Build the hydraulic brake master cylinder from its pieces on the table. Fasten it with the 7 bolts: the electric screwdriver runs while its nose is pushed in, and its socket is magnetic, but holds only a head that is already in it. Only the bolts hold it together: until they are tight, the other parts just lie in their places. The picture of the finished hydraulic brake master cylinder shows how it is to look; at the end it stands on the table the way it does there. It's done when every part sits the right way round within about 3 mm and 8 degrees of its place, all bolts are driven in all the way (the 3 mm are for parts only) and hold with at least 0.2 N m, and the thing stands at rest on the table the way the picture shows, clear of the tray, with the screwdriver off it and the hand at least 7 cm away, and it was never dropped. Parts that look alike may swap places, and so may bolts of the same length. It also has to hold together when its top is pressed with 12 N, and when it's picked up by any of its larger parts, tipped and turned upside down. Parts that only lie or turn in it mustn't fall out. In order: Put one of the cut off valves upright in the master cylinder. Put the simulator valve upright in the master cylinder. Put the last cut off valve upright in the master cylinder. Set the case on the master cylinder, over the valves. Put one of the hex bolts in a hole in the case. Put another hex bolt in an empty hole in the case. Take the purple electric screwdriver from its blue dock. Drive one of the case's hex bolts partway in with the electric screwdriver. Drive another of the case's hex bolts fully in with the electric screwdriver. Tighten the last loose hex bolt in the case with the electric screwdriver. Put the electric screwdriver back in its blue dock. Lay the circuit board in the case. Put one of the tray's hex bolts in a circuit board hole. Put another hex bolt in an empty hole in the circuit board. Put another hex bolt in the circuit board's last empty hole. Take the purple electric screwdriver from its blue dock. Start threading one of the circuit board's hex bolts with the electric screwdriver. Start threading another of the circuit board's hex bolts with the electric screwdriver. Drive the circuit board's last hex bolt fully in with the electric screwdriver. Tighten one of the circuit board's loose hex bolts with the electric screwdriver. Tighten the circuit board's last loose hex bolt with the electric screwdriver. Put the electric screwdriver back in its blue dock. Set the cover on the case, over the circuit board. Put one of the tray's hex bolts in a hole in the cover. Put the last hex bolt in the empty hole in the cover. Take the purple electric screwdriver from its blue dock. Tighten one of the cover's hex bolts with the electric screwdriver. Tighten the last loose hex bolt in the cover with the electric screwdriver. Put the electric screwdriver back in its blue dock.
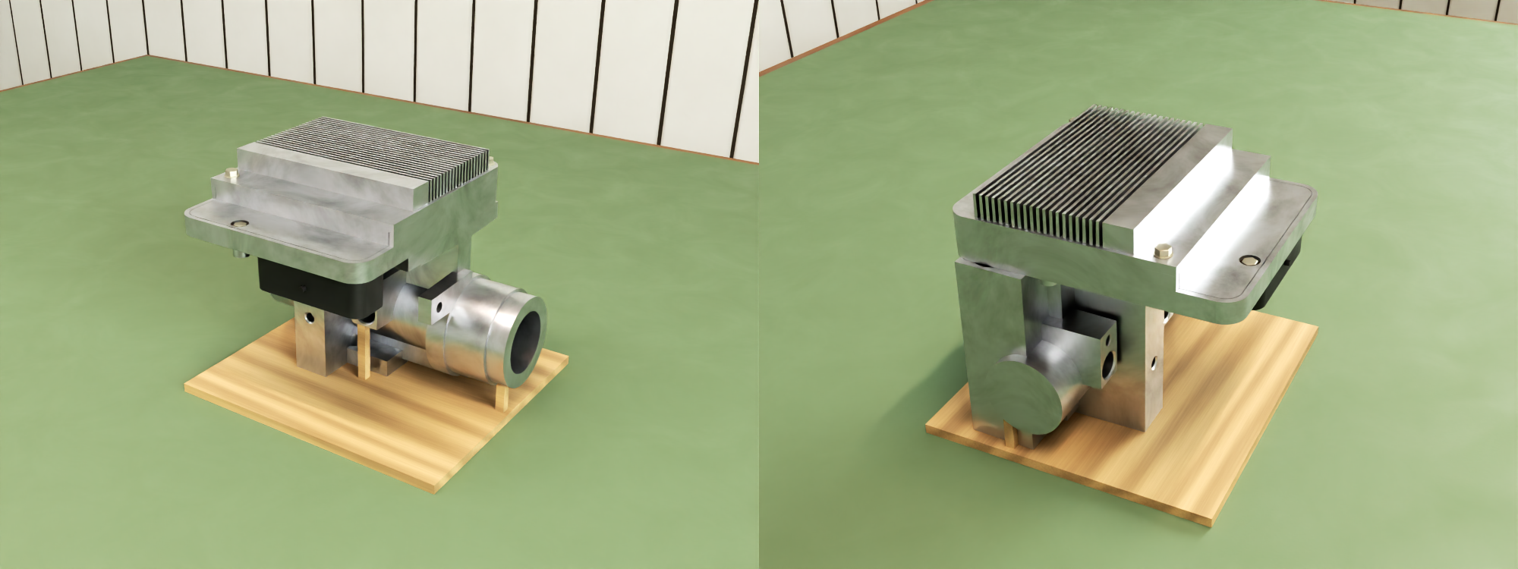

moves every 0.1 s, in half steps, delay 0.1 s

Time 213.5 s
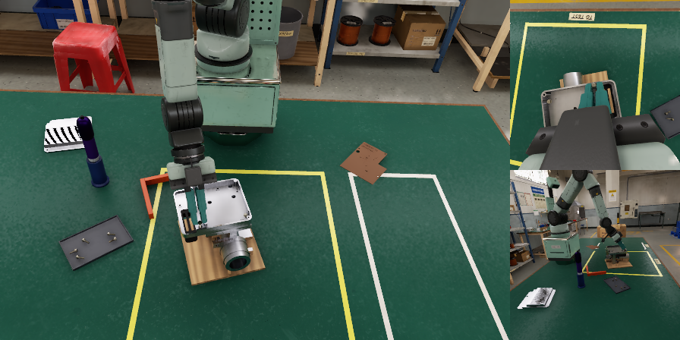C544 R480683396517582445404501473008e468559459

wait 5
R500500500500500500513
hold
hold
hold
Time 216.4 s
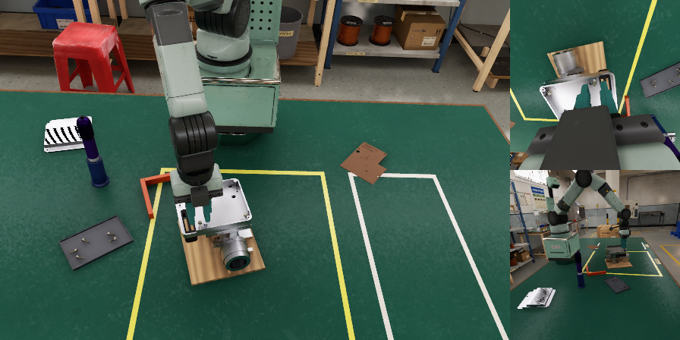C544 R480681397501600500404500473021e463567454

hold
R500500500
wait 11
R499500497500500500497
hold
hold
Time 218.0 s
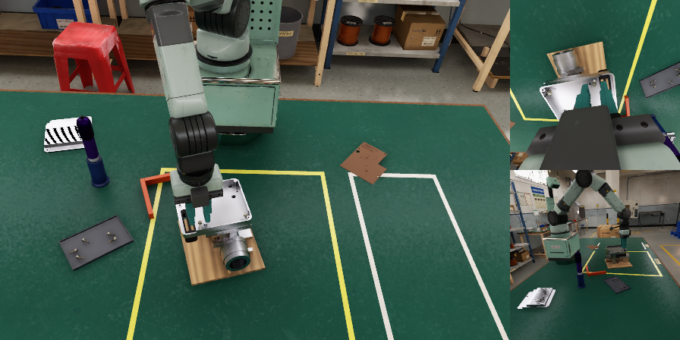C544 R480681397500600500404500473018e463567454

R500500500500500500497
hold
R500500500500500500497
hold
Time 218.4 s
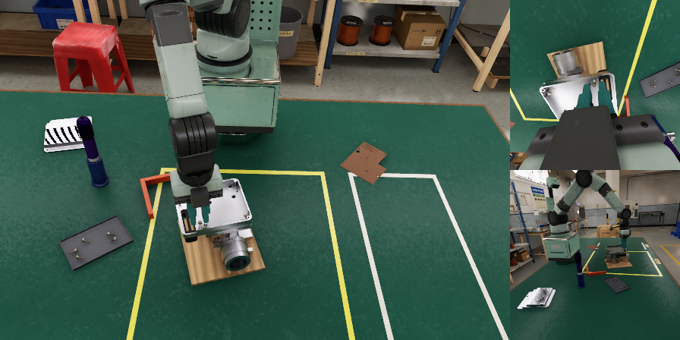C544 R480681397500600500404500473012e463567454

R500500500500500500497
hold
R500500500500500500497
hold
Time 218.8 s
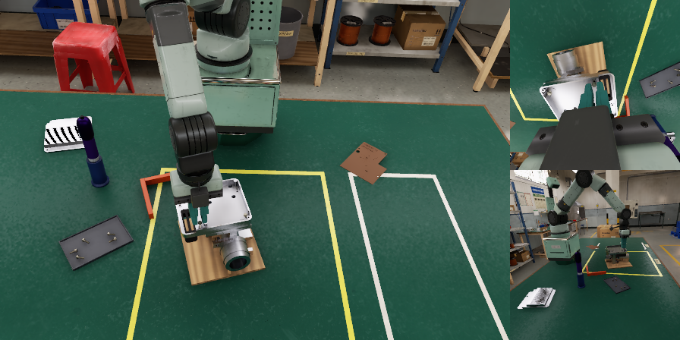C544 R480681397500600500404500473009e463567454

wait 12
R500492500
R500482500
R505480509500488500500
R511486520500470500500
